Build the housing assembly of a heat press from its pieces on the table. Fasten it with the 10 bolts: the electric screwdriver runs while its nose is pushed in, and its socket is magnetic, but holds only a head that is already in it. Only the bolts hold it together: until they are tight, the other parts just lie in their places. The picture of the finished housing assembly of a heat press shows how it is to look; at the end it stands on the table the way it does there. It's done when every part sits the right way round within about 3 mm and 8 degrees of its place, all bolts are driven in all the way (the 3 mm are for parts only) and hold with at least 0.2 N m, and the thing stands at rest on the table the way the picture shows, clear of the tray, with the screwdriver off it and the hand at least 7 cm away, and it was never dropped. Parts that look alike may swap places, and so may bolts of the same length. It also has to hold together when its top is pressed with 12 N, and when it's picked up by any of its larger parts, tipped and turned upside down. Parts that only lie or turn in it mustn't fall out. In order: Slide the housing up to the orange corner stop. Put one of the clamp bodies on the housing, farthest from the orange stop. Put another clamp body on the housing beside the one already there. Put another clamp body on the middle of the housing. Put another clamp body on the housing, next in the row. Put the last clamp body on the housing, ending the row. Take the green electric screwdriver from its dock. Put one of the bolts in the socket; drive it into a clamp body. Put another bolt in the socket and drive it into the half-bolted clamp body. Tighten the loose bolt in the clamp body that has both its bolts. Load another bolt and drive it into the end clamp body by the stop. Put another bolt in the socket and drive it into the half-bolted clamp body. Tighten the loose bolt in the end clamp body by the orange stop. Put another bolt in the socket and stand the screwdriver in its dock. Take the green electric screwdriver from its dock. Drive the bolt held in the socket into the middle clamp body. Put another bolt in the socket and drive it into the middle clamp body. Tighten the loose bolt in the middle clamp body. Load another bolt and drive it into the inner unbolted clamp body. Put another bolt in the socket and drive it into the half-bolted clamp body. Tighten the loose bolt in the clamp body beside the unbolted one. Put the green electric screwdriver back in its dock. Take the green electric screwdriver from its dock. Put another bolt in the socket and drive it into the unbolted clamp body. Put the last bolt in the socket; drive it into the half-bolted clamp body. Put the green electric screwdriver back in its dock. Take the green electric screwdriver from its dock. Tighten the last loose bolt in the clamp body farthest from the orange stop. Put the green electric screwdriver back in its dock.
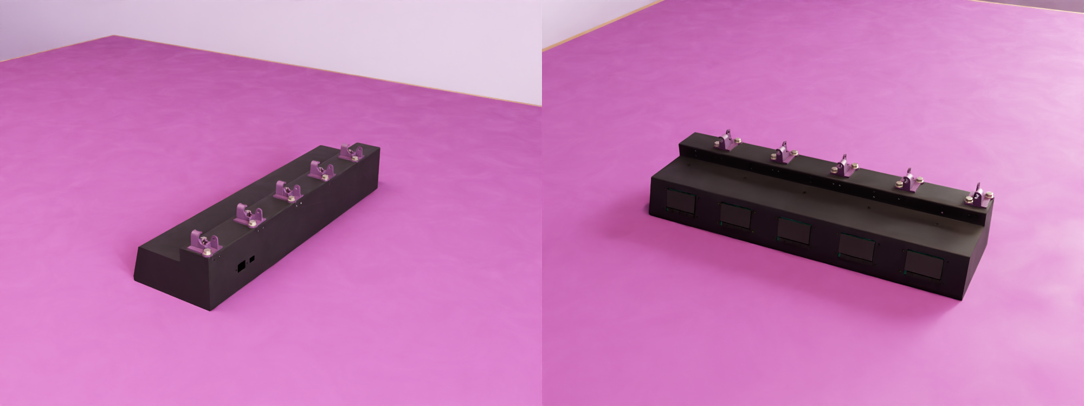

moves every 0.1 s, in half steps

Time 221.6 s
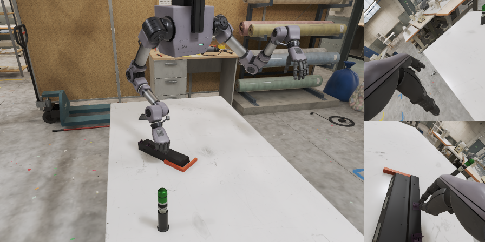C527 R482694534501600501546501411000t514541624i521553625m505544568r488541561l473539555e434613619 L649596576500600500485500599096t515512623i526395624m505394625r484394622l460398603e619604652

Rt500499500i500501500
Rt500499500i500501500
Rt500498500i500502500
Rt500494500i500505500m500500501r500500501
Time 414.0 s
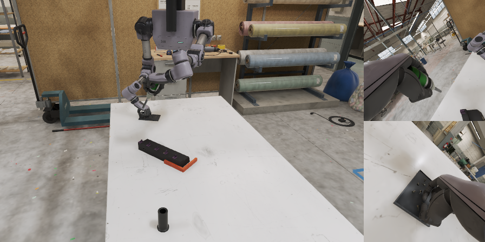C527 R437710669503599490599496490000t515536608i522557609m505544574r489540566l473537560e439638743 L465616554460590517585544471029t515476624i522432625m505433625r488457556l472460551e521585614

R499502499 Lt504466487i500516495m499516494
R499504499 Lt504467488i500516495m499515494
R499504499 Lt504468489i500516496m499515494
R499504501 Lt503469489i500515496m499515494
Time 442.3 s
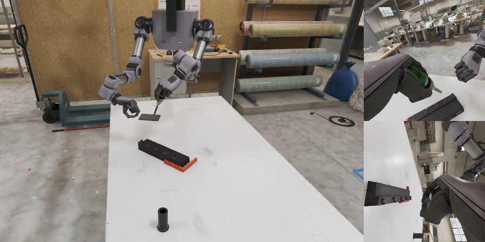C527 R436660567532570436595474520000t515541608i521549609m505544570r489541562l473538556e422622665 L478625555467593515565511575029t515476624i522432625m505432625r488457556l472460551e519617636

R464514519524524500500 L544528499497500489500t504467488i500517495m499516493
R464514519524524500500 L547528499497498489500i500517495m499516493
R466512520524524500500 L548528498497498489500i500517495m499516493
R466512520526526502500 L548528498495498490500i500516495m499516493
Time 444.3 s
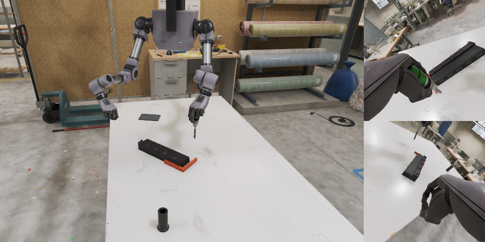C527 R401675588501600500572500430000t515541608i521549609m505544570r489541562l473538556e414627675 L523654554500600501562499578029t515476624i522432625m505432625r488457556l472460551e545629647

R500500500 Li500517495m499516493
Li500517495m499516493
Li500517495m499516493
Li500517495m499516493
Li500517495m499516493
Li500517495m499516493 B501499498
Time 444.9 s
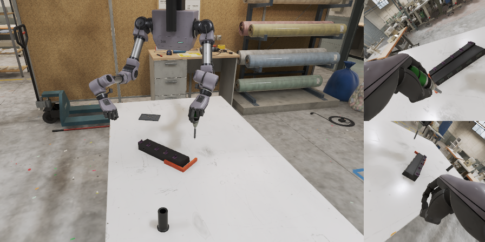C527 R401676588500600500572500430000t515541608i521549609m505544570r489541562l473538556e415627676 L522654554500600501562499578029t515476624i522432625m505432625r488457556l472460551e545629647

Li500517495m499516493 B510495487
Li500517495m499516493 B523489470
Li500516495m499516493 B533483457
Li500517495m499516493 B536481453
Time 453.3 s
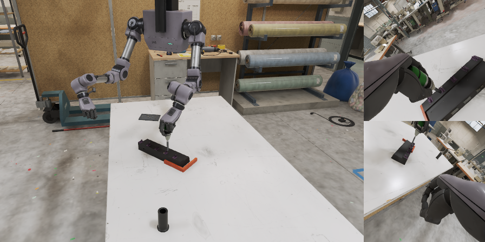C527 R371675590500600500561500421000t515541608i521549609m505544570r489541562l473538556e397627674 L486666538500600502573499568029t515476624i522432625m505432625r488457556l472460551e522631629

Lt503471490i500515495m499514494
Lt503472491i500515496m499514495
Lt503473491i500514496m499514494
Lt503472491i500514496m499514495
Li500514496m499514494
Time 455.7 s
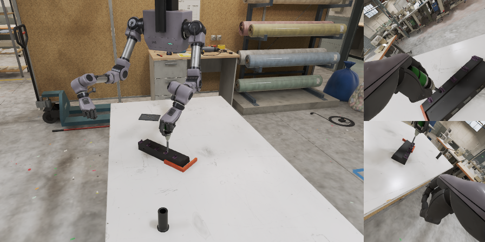C527 R371675590500600500561500421000t515541608i521549609m505544570r489541562l473538556e397627674 L486666538500600502573499568029t515476624i522432625m505432625r488457556l472460551e522631629

Lt504467488i500517495m499516493
Lt504466487i500518494m499517493
Li500518494m499517493
Li500518495m499517493
Lt504465487i500518495m499517493
Li500518495m499517493
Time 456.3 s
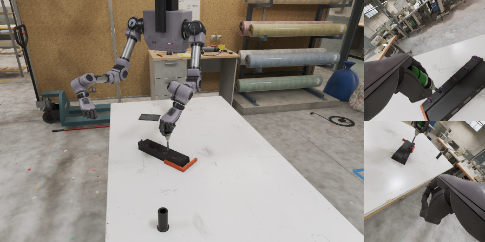C527 R371675590500600500561500421000t515541608i521549609m505544570r489541562l473538556e397627674 L486666538500600502573499568029t515476624i522432626m505432625r488457556l472460551e522631629

Lt504466487i500518494
Lt504468489i500517495m499516494
Lt504470490i500516495m499515494
Lt503471490i500515495m499515494
Lt503472491i500514496m499514494
Li500514496m499514494
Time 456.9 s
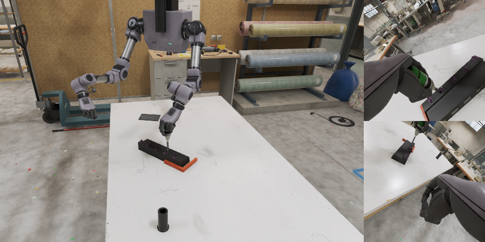C527 R371675590500600500561500421000t515541608i521549609m505544570r489541562l473538556e397627674 L486666538500600502573499568029t515476624i522432625m505432626r488457556l472460551e522631629

Lt503471491i500515496m499515494
Lt504471490i500515495m499515494
Li500515496m499514494
Lt504470490i500515496m499515494
Lt504466487i500518495m499517493
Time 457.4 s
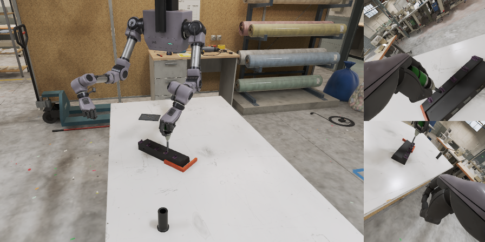C527 R371675590500600500561500421000t515541608i521549609m505544570r489541562l473538556e397627674 L486666538500600502573499568029t515476624i522432626m505432625r488457556l472460551e522631629

Lt504465486i500518494
Lt504465487i500518494
Lt504466487i500518494
Li500518494
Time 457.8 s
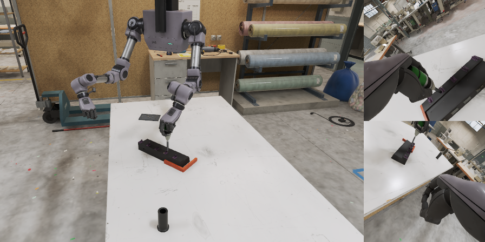C527 R371675590500600500561500421000t515541608i521549609m505544570r489541562l473538556e397627674 L486666538500600502573499568029t515476624i522432625m505432625r488457556l472460551e522631629

Lt504468488i500517495m499516493
Lt503469489i500516495m499515493
Lt503470490i500515496m499515494
Lt503471490i500515495m499515494
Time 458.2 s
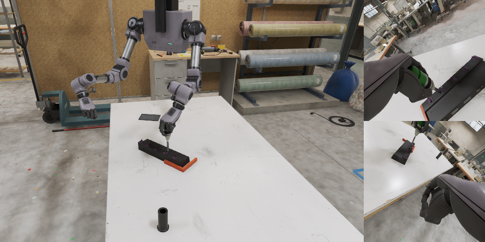C527 R371675590500600500561500421000t515541608i521549609m505544570r489541562l473538556e397627674 L486666538500600502573499568029t515476624i522432625m505432625r488457556l472460551e522631629

Li500515495m499514494
Li500515496m499514495
Lt503470490i500515496m499515494
Lt504469489i500516495
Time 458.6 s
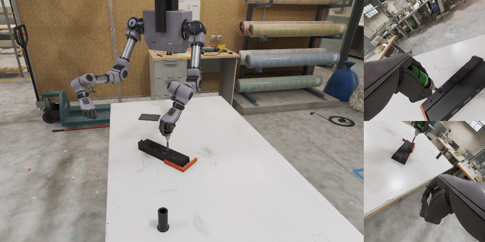C527 R371675590500600500561500421000t515541608i521549609m505544570r489541562l473538556e397627674 L486666538500600502573499568029t515476624i522431625m505432626r488457556l472460551e522631629

Li500516495m499516493
Lt503471490i500516496m499515494
Li500516496m499515494
Li500516496m499515494
Li500515495m499515494
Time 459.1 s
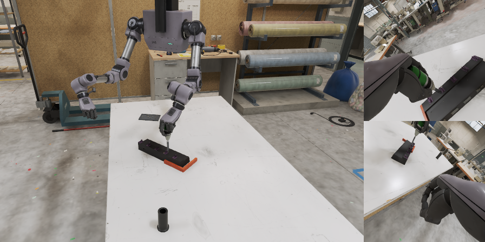C527 R371675590500600500561500421000t515541608i521549609m505544570r489541562l473538556e397627674 L486666538500600502573499568029t515476624i522432626m505432626r488457556l472460551e522631629

Lt503472491i500515495m499514494
Lt503473491i500514495m499514494
Li500514496m499514494
Lt503471490i500515496m499515494
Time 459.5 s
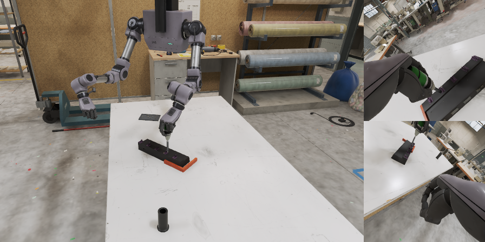C527 R371675590500600500561500421000t515541608i521549609m505544570r489541562l473538556e397627674 L486666538500600502573499568029t515476624i522432625m505432625r488457556l472460551e522631629

Lt504465487i500518495m499518493
Lt504464486i499519494m499518492
Lt504465486i499519494m499518492
Lt504467488i500518495m499517493
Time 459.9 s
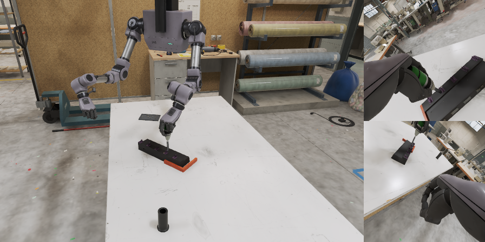C527 R371675590500600500561500421000t515541608i521549609m505544570r489541562l473538556e397627674 L486666538500600502573499568029t514475624i522432625m505432626r488457556l472460551e522631629

Li500517495m499517493
Lt504469489i500517495m499516493
Lt504470489i500516495m499516493
Lt504471491i500515496m499515494
Lt504472491i500515496m499515494
Li500515496m499514494
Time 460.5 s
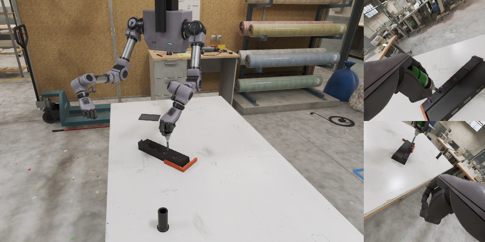C527 R371675590500600500561500421000t515541608i521549609m505544570r489541562l473538556e397627674 L486666538500600502573499568029t515476624i522432626m505432626r488457556l472460551e522631629

Lt503473491i500514496m499514494
Li500515496m499514494
L499500499t503469489i500516495m499516493
Lt504467488i500518495m499517493
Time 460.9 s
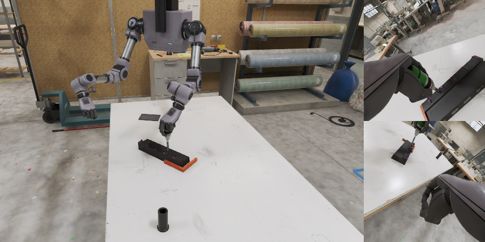C527 R371675590500600500561500421000t515541608i521549609m505544570r489541562l473538556e397627674 L486666537500600502573499568029t515476624i522432626m505432625r488457556l472460551e522631629

L499500499t504466487i500518494
Li500518494
L501498499t504467488i500518495m499517493
L501498499i500518495m499517493
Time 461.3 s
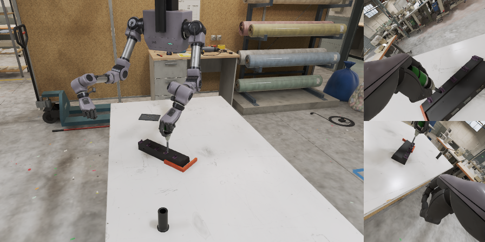C527 R371675590500600500561500421000t515541608i521549609m505544570r489541562l473538556e397627674 L486666537500600502573499568029t515476624i522432626m505432625r488457556l472460551e522630629

L500500497i500517495m499517493
L499502499t504469489i500517495m499516493
Lt503470490i500516495m499515494
L499502501t503471490i500515495m499515494
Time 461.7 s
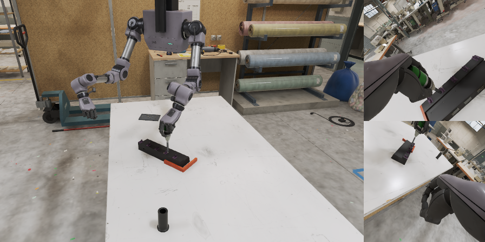C527 R371675590500600500561500421000t515541608i521549609m505544570r489541562l473538556e397627674 L486667537500600502573499568029t515476624i522432626m505432625r488457556l472460551e522630628

L500498500i500516495m499515494
Li500515495m499515494
Li500515496m499515494
Li500515496m499515494
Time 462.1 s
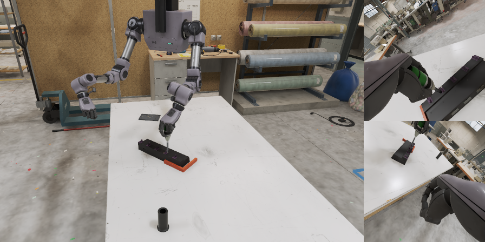C527 R371676590500600500561500421000t515541608i521549609m505544570r489541562l473538556e397627674 L486667537500600502573499568029t515476624i522432625m505432626r488457556l472460551e522630628

Li500515496m499515494
Li500516495m499515494
Lt504468489i500517495m499516493
Lt504467488i500517495m499517493
Li500517495m499517493
Li500517495m499517493
Li500517495m499517493
Li500517495m499517493
Lt504468488i500517495m499517493
Li500517495m499516493
Li500517495m499516493
Li500517495m499517493
Lt504467488i500517495m499517493
Li500517495m499517493
Li500517495m499517493
L497498500t504469489i500517495m499516493
Li500516495m499516493
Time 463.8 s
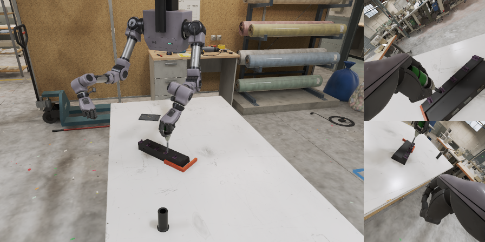C527 R371675590500600500561500421000t515541608i521549609m505544570r489541562l473538556e397627674 L485667537500600502573499568029t515476624i522432625m505432625r488457556l472460551e521630629

L499498499t504470490i500516496m499516494
L500500497i500516496m499515494
L501500499i500516495m499515494
Lt503472491i500516495m499515494
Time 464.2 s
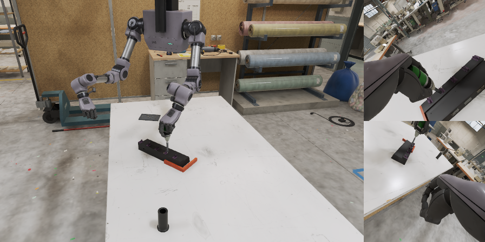C527 R371675590500600500561500421000t515541608i521549609m505544570r489541562l473538556e397627674 L485667537499600502573499568029t515476624i522431626m505432626r488457556l472460551e521630628

L503500500t503473491i500515495m499514494
L501502499i500514496m499514494
Lt503470490i500516496m499515494
Lt503466488i500517495m499517493
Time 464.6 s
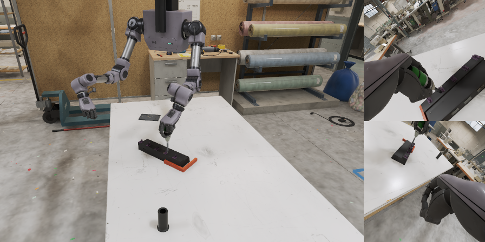C527 R371675590500600500561500421000t515541608i521549609m505544570r489541562l473538556e397627674 L486668537500600502573499568029t515476624i522432626m505432625r488457556l472460551e522630628

Lt503466487i500518494
L500498500t503467488i500517494m499517493
Lt504468489i500517495m499516493
Lt504468488i500517495m499516493
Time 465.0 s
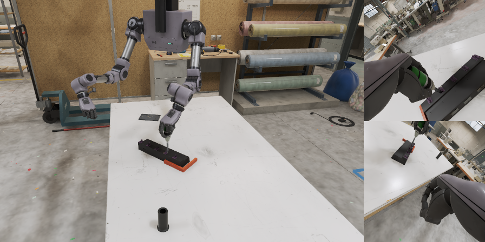C527 R371675590500600500561500421000t515541608i521549609m505544570r489541562l473538556e397627674 L486668537499600502573499568029t514476624i522432625m505432625r488457556l472460551e522630629

Li500517495m499516493
Lt504469489i500516495m499516493
Li500516495m499516493
Lt504470490i500516496m499515494
Li500515496m499515494
Li500515496m499515494
Lt504472491i500515496m499515494
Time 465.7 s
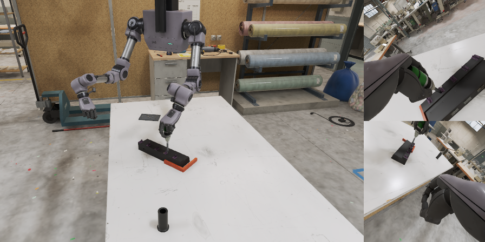C527 R370675590500600500561500421000t515541608i521549609m505544570r489541562l473538556e397627674 L486668537499600502573499568029t515476624i522432626m505432626r488457556l472460551e522630629

Li500515496m499514494
Li500515496m499514494
Lt503473491i500514495m499514494
Lt503471490i500516495m499515494
Lt503469489i500516495m499516493
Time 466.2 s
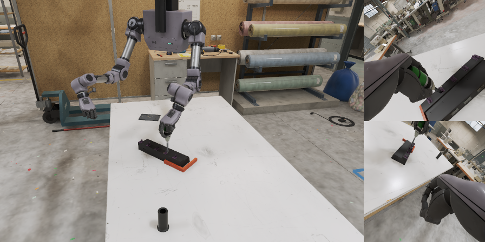C527 R371675590500600500561500421000t515541608i521549609m505544570r489541562l473538556e397627674 L486668537500600502573499568029t515476624i522432625m505433625r488457556l472460551e522631629

Lt503466488i500518495m499517493
Lt504464486i499519494m499518492
Li499519494m499518492
Lt504465486i499518494m499518492
Lt504466487i500518494m499517492
Li500518494
Li500518494
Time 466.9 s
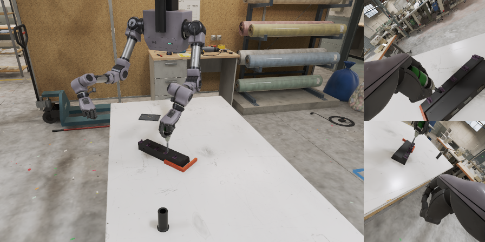C527 R371675590500600500561500421000t515541608i521549609m505544570r489541562l473538556e397627674 L486668537500600502573499568029t515476624i522432625m505433625r488457556l472460551e522631629

Lt504467488i500517495m499516493
Lt504468488i500517495m499516493
Lt503469489i500516495m499516494
Li500516495
Li500516496m499515494
Lt503470490i500516496m499515494
Lt504471490i500515495
Lt503472491i500515496m499515494
Lt503473491i500514495m499514494
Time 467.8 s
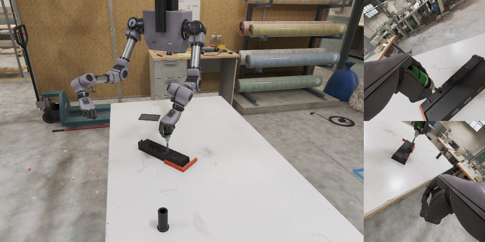C527 R371675590500600500561500421000t515541608i521549609m505544570r489541562l473538556e397627674 L486668537499600502573499568029t515476624i522432625m505432626r488457556l472460551e522630629

L500500500i500514496m499514494
L500502500i500514496m499514494
L500504500t504469489i500516495m499516493
L500506503t504465486i499518494m499518492
L502508504t504463486i499519494m499519492
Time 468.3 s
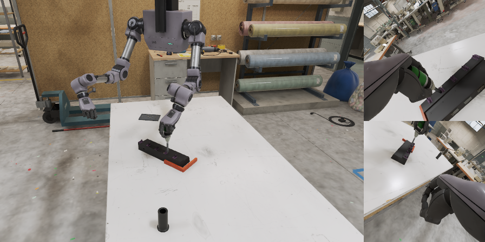C527 R371675590500600500561500421000t515541608i521549609m505544570r489541562l473538556e397627674 L486668537499600502573499568029t515476624i522432625m505433625r488457556l472460551e522631629

L502510504t505462485i499520494
L502510504i499520494
Lt505463485i499519494
Lt504465486i499518494m499518492
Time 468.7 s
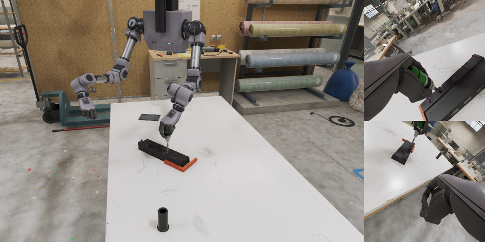C527 R371675590500600500561500421000t515541608i521549609m505544570r489541562l473538556e397627674 L486669537499600502573499568029t514476624i522432625m505433625r488457556l472460551e522631629

Lt504467488i500517495m499517493
Lt504468488i500517495m499516493
Lt504466488i500518495m499517493
Lt504467488i500517495m499516493
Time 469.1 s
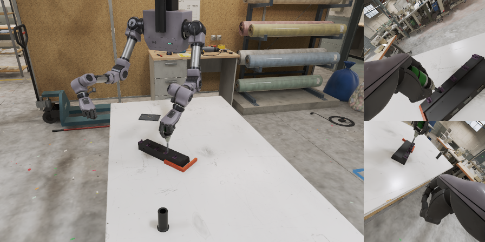C527 R371675590500600500561500421000t515541608i521549609m505544570r489541562l473538556e397627674 L486669537499600502573499568029t514476624i522432625m505433625r488457556l472460551e522631629

Lt504468489i500517495m499516493
Lt504469489i500516495m499516493
Li500516495
Lt504470490i500516496m499515494
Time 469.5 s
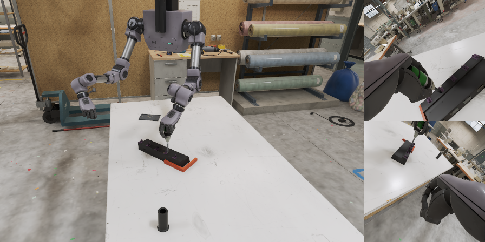C527 R371675590500600500561500421000t515541608i521549609m505544570r489541562l473538556e397627674 L486669537499600502573499568029t515476624i522432625m505433625r488457556l472460551e522631629

Lt504469489i500516495m499515494
Lt503468489i500516495m499516494
Li500517495m499515494
Lt503467488i500517495m499516494
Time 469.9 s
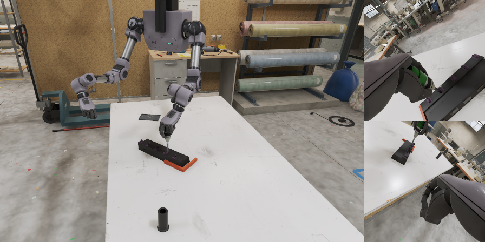C527 R371675590500600500561500421000t515541608i521549609m505544570r489541562l473538556e397627674 L486669537499600502573499568029t515476624i522432625m505433625r488457556l472460551e522631629

Lt504466487i500518494m499517493
Lt504467488i500517495m499517493
Lt504468488i500517495m499516493
Lt504465487i500518495m499517493
Lt504467488i500517495m499517493
L500508503t504465487i500518495m499517493
L502510504t504466487i500518494m499517493
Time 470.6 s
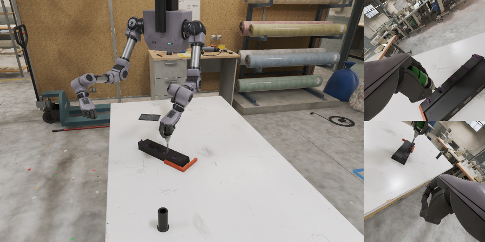C527 R371675590500600500561500421000t515541608i521549609m505544570r489541562l473538556e397627674 L486669537499600502573499568029t515476624i522432625m505433625r488457556l472460551e522631629

L502512504t504467488i500517495m499516493
L502514504t503468489i500517495m499516494
L500514506t504466487i500517494m499517493
L500514506t504467488i500517495m499516493
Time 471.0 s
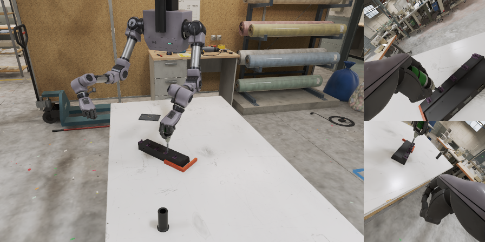C527 R371675590500600500561500421000t515541608i521549609m505544570r489541562l473538556e397627674 L486670537499600501573499568029t515476624i522432625m505433625r488457556l472460551e522631630

Li500517495m499516493
L500512506t504463485i499519494m499518492
Lt504462484i499520494
Li499520494m499519492
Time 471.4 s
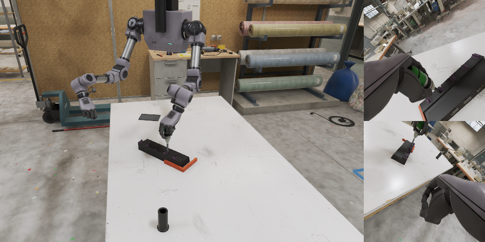C527 R371675590500600500561500421000t515541608i521549609m505544570r489541562l473538556e397627674 L486670537499600501573499568028t515476624i522432625m505433625r488457556l472460551e522631630

Li499520494
Lt505463485i499520494
Li499519494m499518493
Lt504465487i500518494m499517493
